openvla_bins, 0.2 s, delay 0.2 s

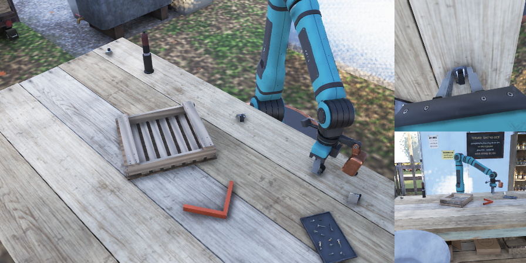R 402 114 1145, 1 74 68, 63 -53 56, 33. Base. Camera 889, -1 -73 -68

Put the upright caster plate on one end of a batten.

128 129 129 128 128 128 69 128 128 128
